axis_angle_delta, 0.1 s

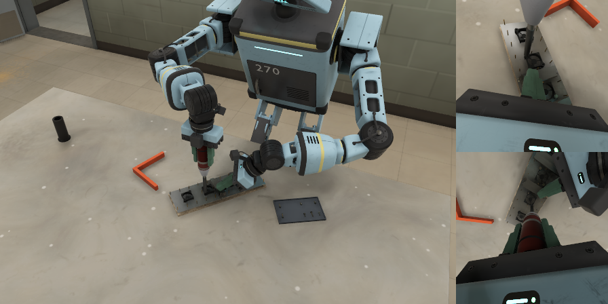R 591 -75 171, 0 -1 -100, -1 100 -1, 36. L 557 -36 43, 27 -69 -67, -93 -35 -1, 0. Base. Camera 1352 357 921, -70 -32 -64, -42 91 0

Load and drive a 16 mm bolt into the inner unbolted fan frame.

right position: 0.0 0.0 0.2; rotation: 0.78 0.57 -0.25 0.1; gripper: 2.7
left position: 0.0 0.0 -0.5; rotation: 0.82 0.58 0.06 0.6
base: 0.0 0.0 0.0
